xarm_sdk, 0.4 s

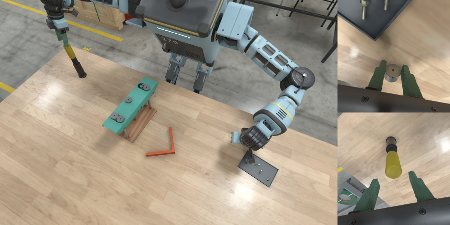R 395 -506 249, 21 -7 -98, 34 94 0, 58. L 391 455 20, -40 -13 -91, 32 -95 0, 30. Base. Camera 904 369 901, -47 -27 -84, -46 89 -2
right.set_servo_cartesian([395.0, -505.5, 248.5, 179.8, 12.6, 159.9])
right.set_gripper_position(448)
left.set_servo_cartesian([390.6, 455.4, 20.3, 180.0, 24.7, 18.6])
left.set_gripper_position(231)
base.move(0.0, 0.0, 0.0)

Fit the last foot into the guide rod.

left.set_servo_cartesian([390.9, 447.4, 40.5, 178.4, 24.8, 16.9])
left.set_gripper_position(115)
base.move(0.0, 0.1, 0.0)
